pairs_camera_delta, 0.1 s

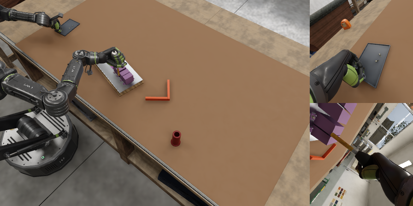R -142 -191 1193, 87 45 -21, 49 -69 53, 0, tips 36 65 102, 20 36 70, 6 35 69, -9 31 65, -22 30 62. L -633 -492 1634, 19 45 87, 27 83 -49, 0, tips 18 -39 105, 19 -54 107, 7 -43 71, -10 -40 63, -21 -39 56. Base. Camera 1863, 0 -54 -84

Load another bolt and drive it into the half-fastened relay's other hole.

R: position x=+0 y=+0 z=+0 rotation rx=+0.2 ry=-0.2 rz=+0.2 thumb thumb_x=-3 thumb_y=+4 thumb_z=-2 index index_x=+1 index_y=+7 index_z=-15 middle middle_x=+0 middle_y=+8 middle_z=-13 ring ring_x=-2 ring_y=+11 ring_z=-10 little little_x=+0 little_y=+10 little_z=-11 | L: position x=+0 y=+0 z=+0 grip=+1 thumb thumb_x=+0 thumb_y=+4 thumb_z=+1 index index_x=-1 index_y=-5 index_z=+1 middle middle_x=+0 middle_y=+0 middle_z=+3 ring ring_x=+0 ring_y=+0 ring_z=+2 little little_x=+0 little_y=+0 little_z=+2 | base forward=+0 left=+0 turn_left=+0.0
